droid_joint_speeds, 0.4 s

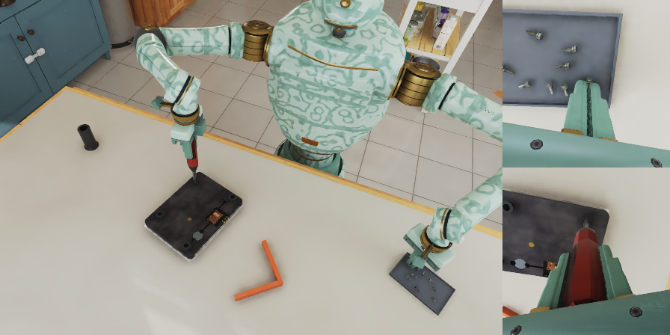R joints 112 59 -86 113 -124 121 93, 478 -277 951, 0 0 -100, -98 -18 0, 30. L joints 117 72 -126 109 -116 79 -20, 457 395 775, 0 0 -100, -57 -82 0, 2. Torso joints 212. Base. Camera 1017 98 1671, -59 -21 -78, -39 92 4

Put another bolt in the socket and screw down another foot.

[0.00, 0.00, 0.00, 0.00, 0.00, 0.00, 0.00, 0.82, 0.05, 0.03, 0.01, 0.04, -0.01, 0.07, -0.02, 0.96, 0.000, 0.000, 0.000, 0.000]
